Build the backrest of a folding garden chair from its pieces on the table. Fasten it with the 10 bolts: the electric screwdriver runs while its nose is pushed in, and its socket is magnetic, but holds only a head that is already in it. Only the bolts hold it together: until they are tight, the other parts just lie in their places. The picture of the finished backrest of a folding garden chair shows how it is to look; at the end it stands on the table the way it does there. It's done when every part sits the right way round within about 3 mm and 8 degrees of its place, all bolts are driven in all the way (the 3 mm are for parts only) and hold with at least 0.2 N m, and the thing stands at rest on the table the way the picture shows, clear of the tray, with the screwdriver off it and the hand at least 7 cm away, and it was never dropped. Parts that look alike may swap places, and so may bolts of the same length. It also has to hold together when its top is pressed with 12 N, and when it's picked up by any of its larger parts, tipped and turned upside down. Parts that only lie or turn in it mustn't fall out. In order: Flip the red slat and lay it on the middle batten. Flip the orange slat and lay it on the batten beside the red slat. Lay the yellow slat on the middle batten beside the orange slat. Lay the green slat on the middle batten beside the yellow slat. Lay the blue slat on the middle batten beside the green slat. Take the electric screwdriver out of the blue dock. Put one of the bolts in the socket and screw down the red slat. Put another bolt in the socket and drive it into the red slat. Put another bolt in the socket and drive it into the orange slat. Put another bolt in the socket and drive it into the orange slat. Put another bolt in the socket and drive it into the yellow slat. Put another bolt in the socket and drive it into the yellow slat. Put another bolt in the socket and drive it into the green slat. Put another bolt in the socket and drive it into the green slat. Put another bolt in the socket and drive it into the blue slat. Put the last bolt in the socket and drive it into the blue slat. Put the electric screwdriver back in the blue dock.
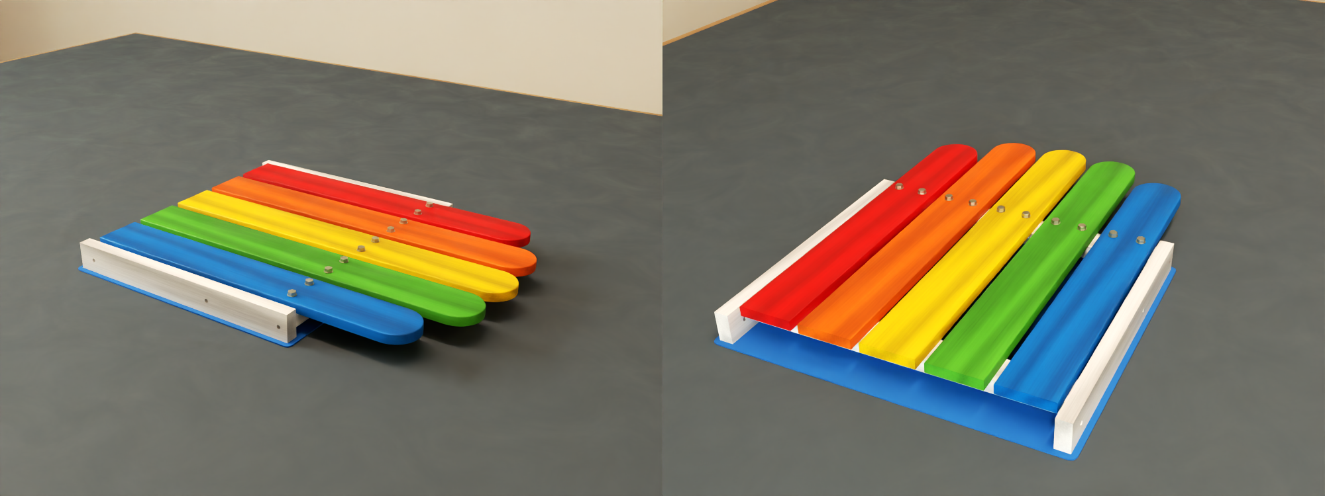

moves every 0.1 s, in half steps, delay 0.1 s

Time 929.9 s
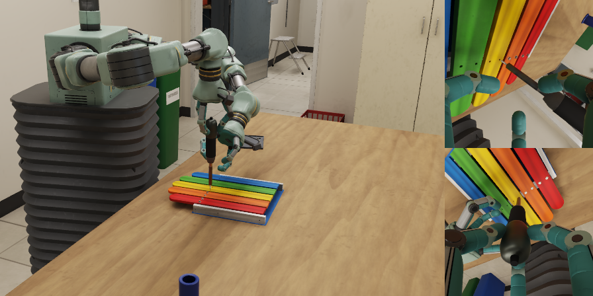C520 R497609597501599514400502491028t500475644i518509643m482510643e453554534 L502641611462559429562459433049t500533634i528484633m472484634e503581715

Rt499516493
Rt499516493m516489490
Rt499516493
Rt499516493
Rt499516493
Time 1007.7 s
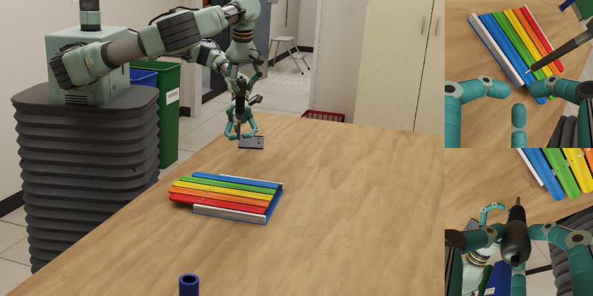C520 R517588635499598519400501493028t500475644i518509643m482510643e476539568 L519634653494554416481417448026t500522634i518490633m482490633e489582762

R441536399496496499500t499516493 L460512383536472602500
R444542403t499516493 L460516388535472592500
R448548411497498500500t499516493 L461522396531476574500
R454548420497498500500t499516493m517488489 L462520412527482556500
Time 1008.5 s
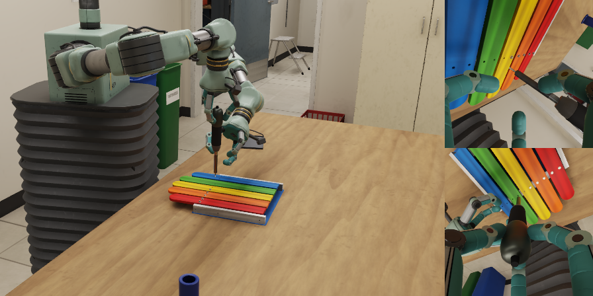C520 R500605603499599516401501489028t500475644i518509643m482510643e457550538 L505640618461559429562460433050t500533634i529484634m471484634e503578719

R495514497t499516493m517487489
R496510502t499516493 L496496499500500500500
Rt499516493i487492493 L496498502
R498500503t499516493
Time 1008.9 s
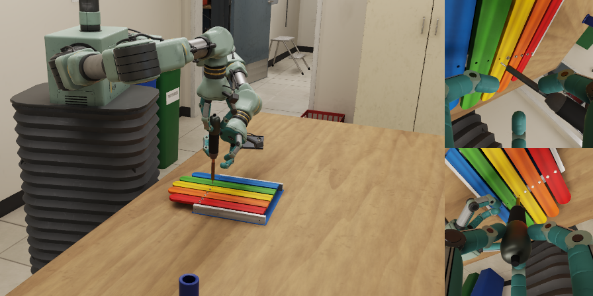C520 R499608602499599516401500489028t500475644i518509643m482510643e456552537 L504641616461559429562460433050t500533634i529484634m471484634e503577718

Rt499516493
Rt499515493
Rt499515493
Rt499516493
Rt499516493
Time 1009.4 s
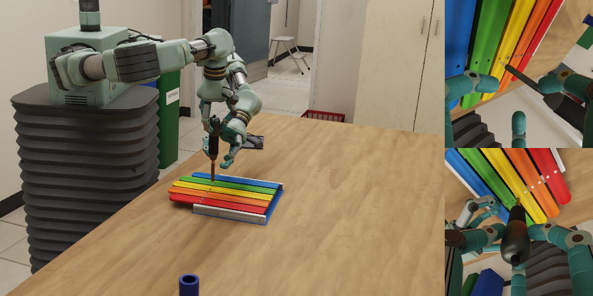C520 R499609602499599516401500489028t500475644i518509643m482510643e456552537 L504641616461559429562460433050t500533634i529484634m471484634e503577718

Rt499516493
Rt499515493
Rt499515493
Rt499515493
Rt499516493
Rt499515493
Rt499515493
Rt499515493
Rt499515493
Rt499515493i487493493
Rt499515494
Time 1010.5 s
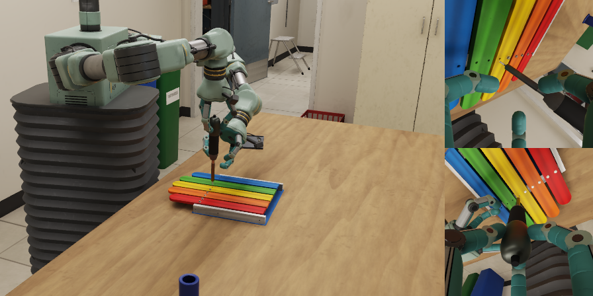C520 R499609602499599516401500489028t500475644i518509643m482510643e456552537 L504641616461559429562460433050t500533634i529484634m471484634e503577718

Rt499515494
Rt499515493
Rt499516493
Rt499516493
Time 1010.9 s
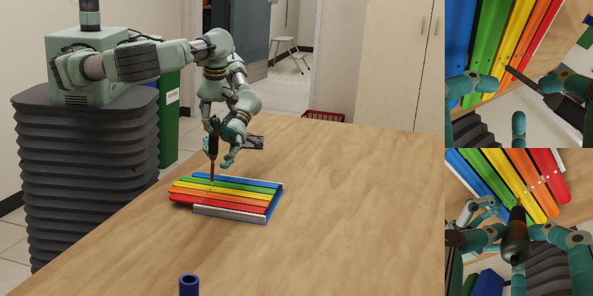C520 R499609602499599516401500489028t500475644i518509643m482510643e456552537 L504641616461559429562460433050t500533634i529484634m471484634e503577718

Rt499516493
Rt499516493
Rt499516493
Rt499516493
Rt499515493
Rt499515493
Rt499516493
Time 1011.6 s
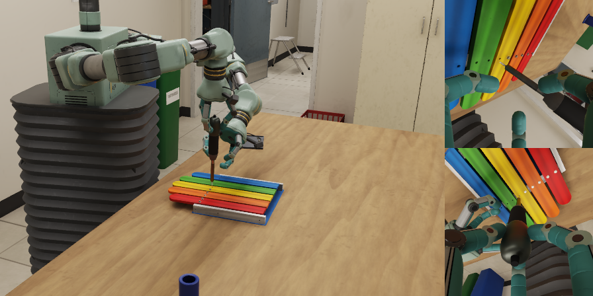C520 R499609602499599516401500489028t500475644i518510643m482510643e456552537 L504641616461559429562460433050t500533634i529484634m471484634e503577718

Rt499516493
Rt499516493
Rt499515493
Rt499515493
Rt499516493
Rt499516493
Rt499516493
Rt499516493
Rt499516493
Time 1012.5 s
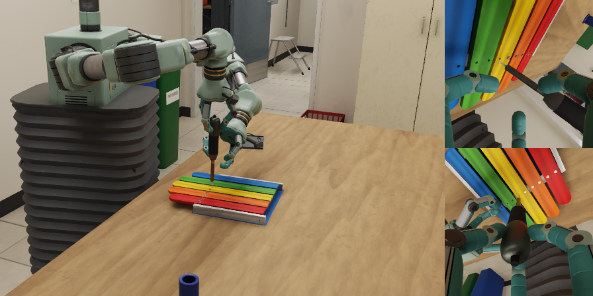C520 R499609602499599516401500489028t500475644i518510643m482510643e456552537 L504641616461559429562460433050t500533634i529484634m471484634e503577718

Rt499516493
Rt499515493
Rt499515493
Rt499516493
Rt499516493
Rt499516493
Rt499516493
Rt499516493
Rt499516493
Rt499516493i487492493
Rt499516493
Rt499516493
Rt499516493
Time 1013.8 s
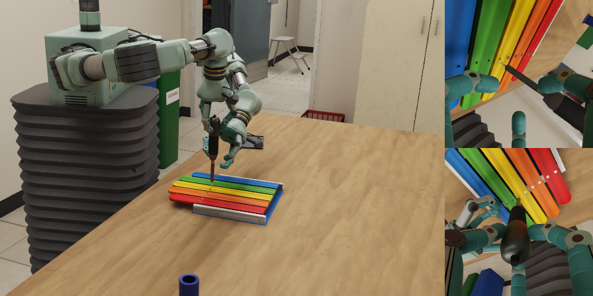C520 R499609602499599516401500489028t500475644i518509643m482510643e456552537 L504641616461559429562460433050t500533634i529484634m471484634e503577718

Rt499516493
Rt499516493
Rt499516493
Rt499516493
Rt499516493
Rt499516493
Rt499516493
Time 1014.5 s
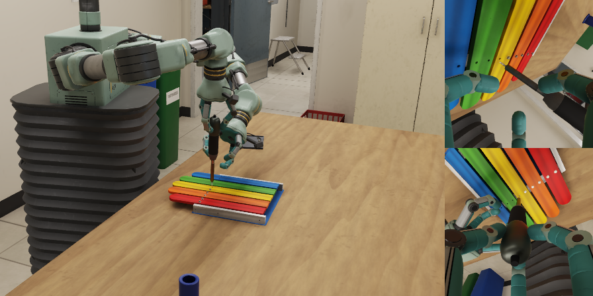C520 R499609602499599516401500489028t500475644i518509643m482510643e456552537 L504641616461559429562460433050t500533634i529484634m471484634e503577718

Rt499516493
Rt499516493m516487489
Rt499516493
Rt499516493
Rt499516493
Rt499516493
Rt499516493
Rt499516493
Rt499516493
Rt499516493
Rt499516493
Rt499516493
Rt499516493
Rt499516493
Rt499516493
Rt499516493
Rt499516493
Rt499516493
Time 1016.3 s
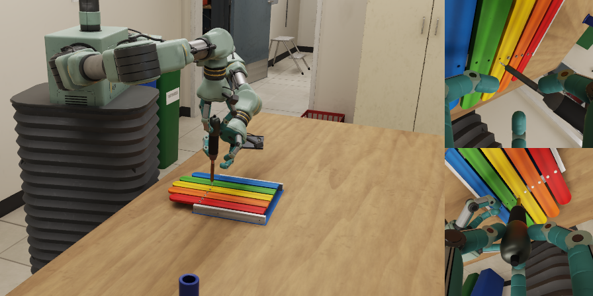C520 R499609602499599516401500489028t500475644i518509643m482510643e456552537 L504641616461559429562460433050t500533634i529484634m471484634e503577718

Rt499516493
Rt499516493
Rt499516493
Rt499516493
Rt499516493
Rt499516493
Rt499516493
Rt499516493
Rt499516493
Rt499516493
R497498500t499516493
R497500500t499516493
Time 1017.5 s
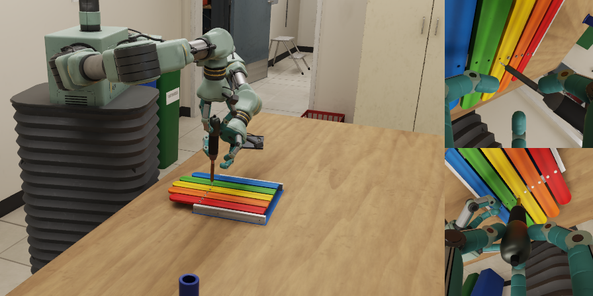C520 R499609602499599516401500489028t500475644i518509643m482510643e456552537 L504641616461559429562460433050t500533634i529484634m471484634e503577718

R498502499t499516493
R500502500t499516493
R499502502t499516493
R499502502t499516493
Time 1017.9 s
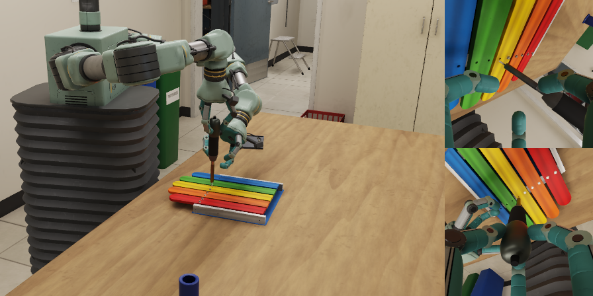C520 R499610601499599516401500489028t500475644i518509643m482510643e456553537 L504641616461559429562460433050t500533634i529484634m471484634e503577718

R496500502498500499500t499516493
Rt499516493
Rt499516493
Rt499516493
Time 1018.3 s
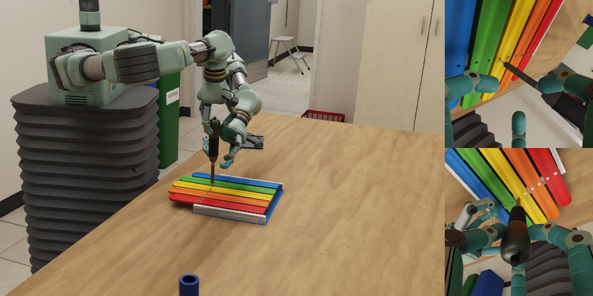C520 R499610601499599515401501489028t500475644i518509643m482510643e456553537 L504641616461559429562460433050t500533634i529484634m471484634e503577718

Rt499516493m516488490
Rt499516493
Rt499516493
Rt499516493
Rt499516493
Rt499516493
Rt499516493
Rt499516493
Rt499516493
Rt499516493
Rt499516493
Rt499516493
Rt499516493
Rt499516493
Rt499516493
Rt499516493
Rt499516493
Rt499516493
Rt499516493
Rt499516493
Rt499516493
Rt499516493
Rt499516493
Rt499516493
Rt499516493
Rt499516493
R499498502t499516493
R500496500t499516493
R500496497t499516493
R501498496t499516493
R500498493t499516493
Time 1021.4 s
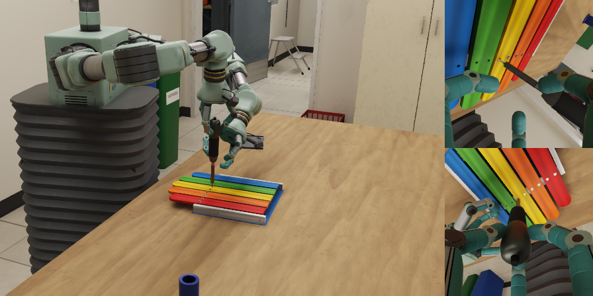C520 R500610601499599515401501489028t500475644i518509643m482510643e456553537 L504641616461559429562460433050t500533634i529484634m471484634e503577718

R500498493t499516493
R500496493t499516493
R500496493t499516493
R500496493t499516493i486492493
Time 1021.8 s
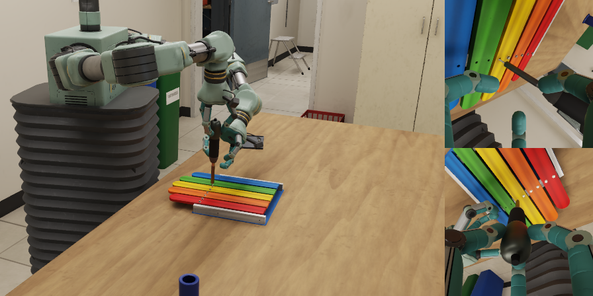C520 R500611599499599515401501489028t500475644i518509643m482510643e455553536 L504641616461559429562460433050t500533634i529484634m471484634e503577718

R501496491t499516493
R500498493t499516493
R500498493t499516493
R500500497t499516493i486492492
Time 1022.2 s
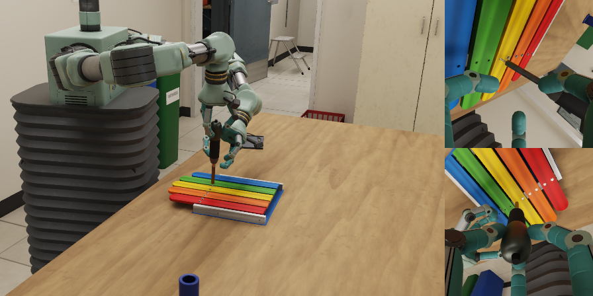C520 R500611597499599516401501489028t500475644i518509644m482510643e454553535 L504641616461559429562460433050t500533634i529484634m471484634e503577718

R499498502t499516493
R497498510496500499500t499516493
R496496519494500498500t499516493m515488491
R494496525491500499500t499516493
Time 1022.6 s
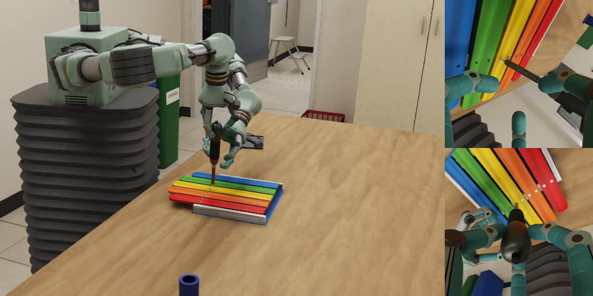C520 R501611597499599515401501489028t500475644i518509644m482510643e455553536 L504641616461559429562460433050t500533634i529484634m471484634e503577718

R492496529490500497500t499516493
R494498530488500499500t499516493
R492498531488500499500t499516493
R492498531488500499500t499516493
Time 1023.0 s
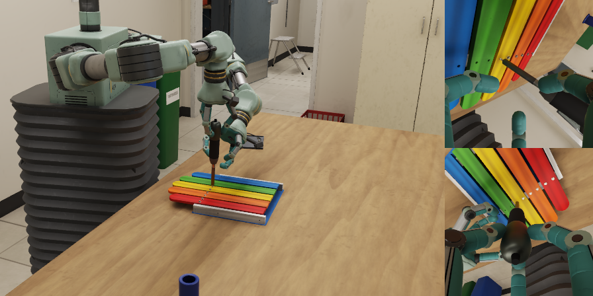C520 R500612601500600509401501489028t500475644i518509644m482510643e458552539 L504641616461559429562460433050t500533634i529484634m471484634e503577718

R492496531490500497500t499516493
R492496529490500497500t499516493
R493498524491500499500t499516493i486492492
R496498517t499516493
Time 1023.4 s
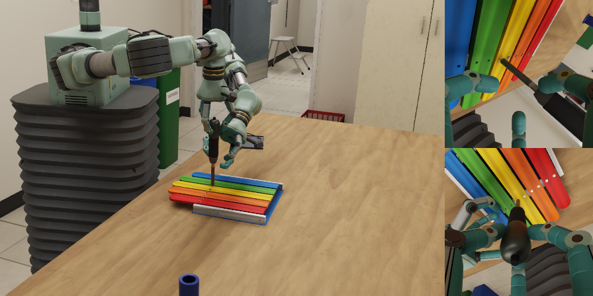C520 R499612607501600502401501489028t500475644i518509643m482510643e464549545 L504641616461559429562460433050t500533634i529484634m471484634e503577718

R497500508t499516493
R498500503t499516493
Rt499516493
Rt499516493
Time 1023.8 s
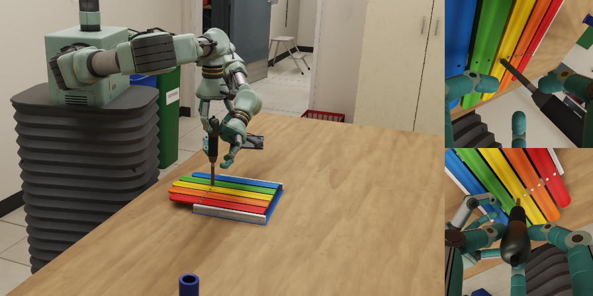C520 R499612608501600501401501488028t500475644i518510643m481510643e465549546 L504641616461559429562460433050t500533634i529484634m471484634e503577718

Rt499516493
Rt499516493
Rt499516493
Rt499516493m516489490e511536498
Rt499516493
Rt499516493
Rt499516493
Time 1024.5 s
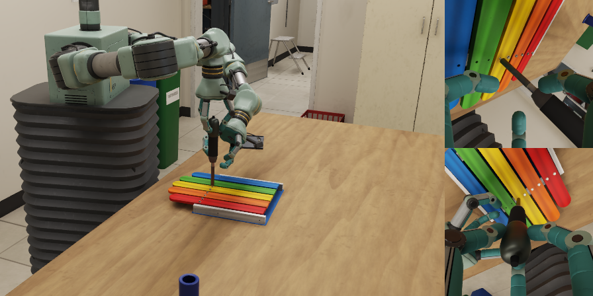C520 R499612608501600501401501489028t500475644i517510643m481510643e466553546 L504641616461559429562460433050t500533634i529484634m471484634e503577718

Rt499516493
Rt499516493
Rt499516493
Rt499516493
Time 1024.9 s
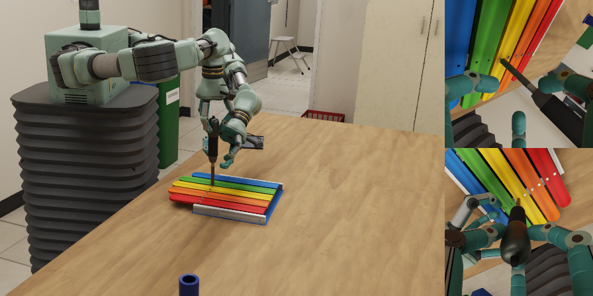C520 R499612608501600501401501489028t500475644i517510643m481510643e466553546 L504641616461559429562460433050t500533634i529484634m471484634e503577718

Rt499516493
Rt499516493
Rt499516493
Rt499516493i487491493
Rt499516493
Rt499516493
Rt499516493
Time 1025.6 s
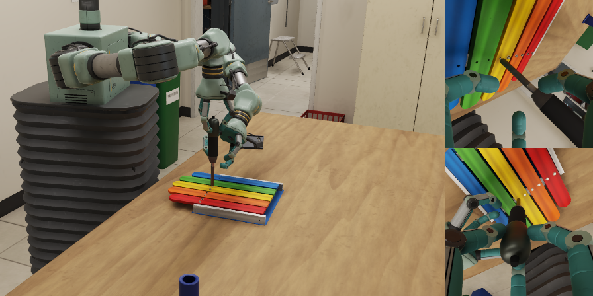C520 R499612608501600500401501489028t500475644i518509643m482510643e466553546 L504641616461559429562460433050t500533634i529484634m471484634e503577718

Rt499516493
Rt499516493
Rt499516493
Rt499516493
Rt499516493
Rt499516493
Rt499516493
Rt499516493
Rt499516493
R497500500499500502500t499516493 L497494498
R498500499498500503500t499516493 L495488494
R500502500t499516493m517489491 L491480489
R500506500498500503500t499516493 L490474486
R499510502t499516493 L487472484
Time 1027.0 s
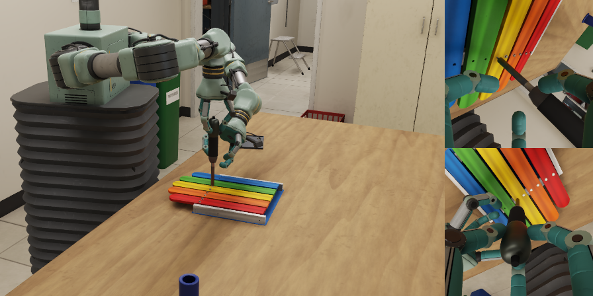C520 R499612608500600500401500489028t500475644i518509643m482510643e466553546 L503639615461559429562460433050t500533634i529484634m471484634e503575717

R496512502t499516493 L487472481
R496512502499500502500t499516493 L486474482
Rt499516493i487492493 L488478482
R497510500t499515493 L489486485
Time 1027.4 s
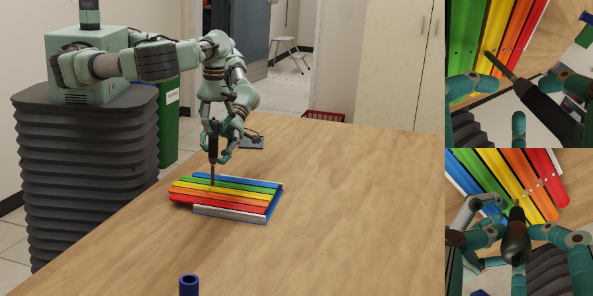C520 R499613608499600499401499489028t500475644i518509643m482510643e466553547 L501634611461559429562460433050t500533634i529484634m471484634e503572715

R500510500t499515494 L489494485
Rt499515494 L491496489
Rt499515494 L493498493
Rt499515494
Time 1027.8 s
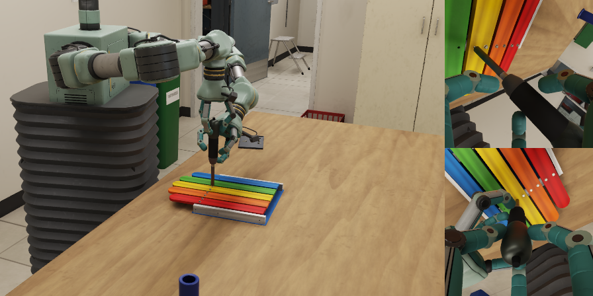C520 R499613608499600499401499489028t500475644i518510643m482510643e467553547 L500633609461559429562460433050t500533634i529484634m471484634e503572713

Rt499515494
Rt499515494 Lt500496499i497502499m503502499
Rt499515494 Lt500495499i495502499m504502499
Rt499515494 Li496502499m504502499
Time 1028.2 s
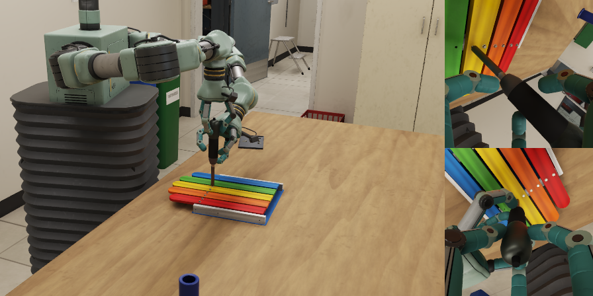C520 R499613608499600499401499489028t500475644i518509643m482510643e467553547 L499634608461559429562460433047t500531633i528484633m473484633e503572713

Rt499515494 Li497502500m503502500
Rt499515493 Li498501500m502501500
Rt499515493 Lt500499500
Rt499515494i486492493 Lt500496500i497502500m503502500
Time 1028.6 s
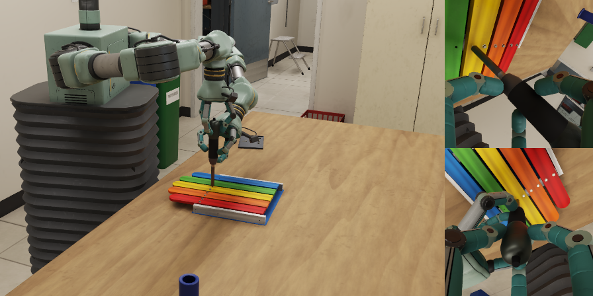C520 R499613608499600499401499489028t500475644i518509643m482510643e467553547 L499634608461559429562460433039t500528633i524486633m476486633e503572713

R496508502t499515494 Lt500495500i495503500m505503500
Rt499515494 Lt500499500
R497508500t499515494 Lt500499499i497502498m503501498
Rt499515494 Lt500494496i490506493m509505494
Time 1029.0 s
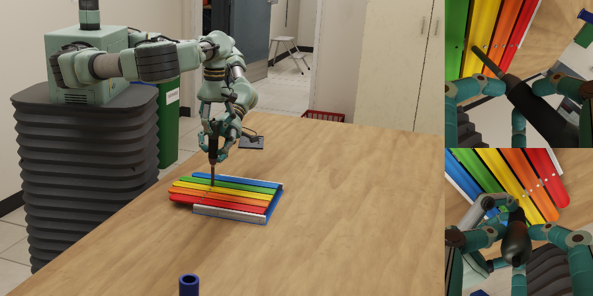C520 R499614608499600499401499489028t500475644i518510643m482511643e467553547 L500634608461559429562460433034t500526633i522487634m479488633e503572713

Rt499515494 Lt500488493i484509488m515508489
Rt499515494 L498496499t500488493i484509488m514509489
Rt499515494 Lt500489494i485509490m513509491
R494508501t499515494 Lm512509491
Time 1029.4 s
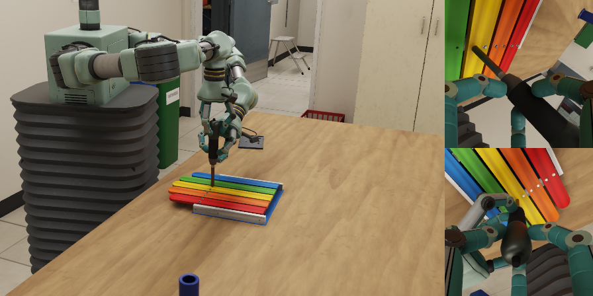C520 R499614608499600499401499489028t500475644i518510643m482511643e467553547 L500634608461559429562460433031t500524632i520488631m481488632e503572712

Rt499515494 Lt500490494i487508492
Rt499515494 Li493504498m511509492
R497508500t499515494i486492493 L498498499t500491495i495503500
Rt499515494 Lt500492495i496503501m510509493
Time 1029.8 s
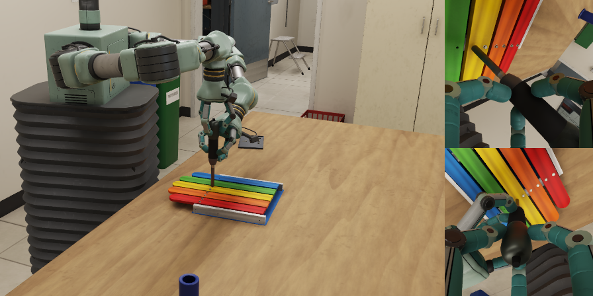C520 R499614608499600499401499489028t500475644i518510643m482511643e467553547 L500634608461559429562460433027t500524632i516491628m481488632e503572712

Rt499515494m516487491 Li497502501m509509493
Rt499515494 Lt500493495i498502502m508509493
Rt499515493m516487490 L497498498i499501502m507509493
Rt499515493 Lt500494496i500501503
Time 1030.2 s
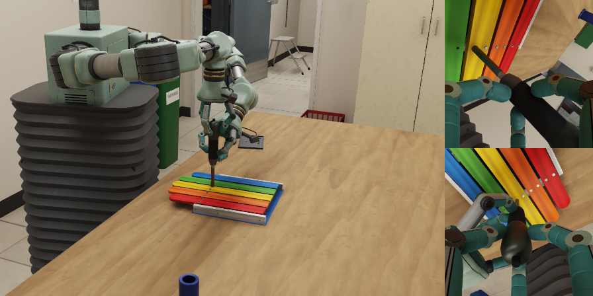C520 R499614608499600499401499489028t500475644i518510643m482510643e467554547 L500634608461559429562460432027t500524632i516491628m481488632e503572712

Rt499515494 Lm506509494
R497508500t499515494 Li501500504
Rt499515494
Rt499515494m515487491 L497498500t500494495i502499504
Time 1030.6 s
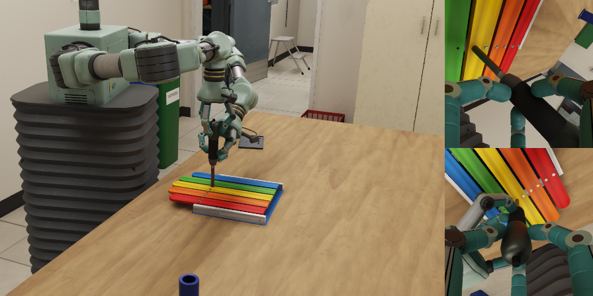C520 R499614608499600499401499489028t500475644i518510643m482510643e467554547 L500634608461559429562460432027t500524632i516491628m481488632e503572712

R496508502t499515494 Lm505509494
Rt499515494 Lm505510494
Rt499515494i486493493 L496500499
Rt499515494 Lm505510493
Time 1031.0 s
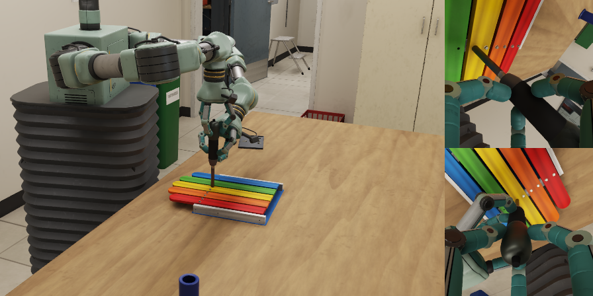C520 R499614608499600499401499489028t500475644i518509643m482510643e467554547 L500634609461559429562460432028t500524632i516491628m481488632e503572712

Rt499515493i483495492 Li501500503m507509493
Rt499515493m511484491 Lt500492495i500501502m508509492
Lm508510492
R498508499 L498498499
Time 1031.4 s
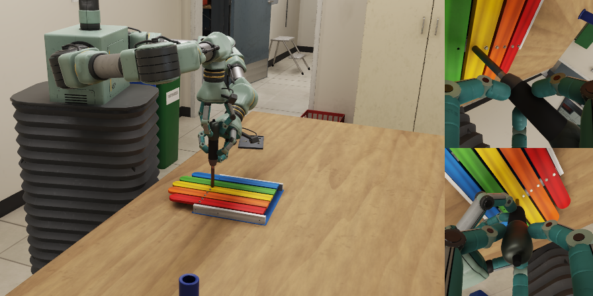C520 R499614608499600499401499488028t500475644i520509643m485512642e467554547 L500634608461559429562460433029t500525632i517491629m480489632e503572712

Lm508510492
R497506500i483495493 Lt500491494i498500502
Rm511484492
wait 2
R497508500 L498500499
R496508499
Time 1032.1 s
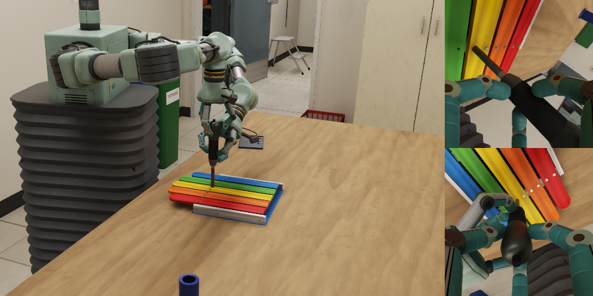C520 R499614608499600499401499488028t500475644i519509643m484511643e467554547 L500634608461559430562460432029t500525632i517491629m480489631e503572712

Rm511484491 L497502498
hold
Li499499503
Ri483496493m511483492 Lm509511492
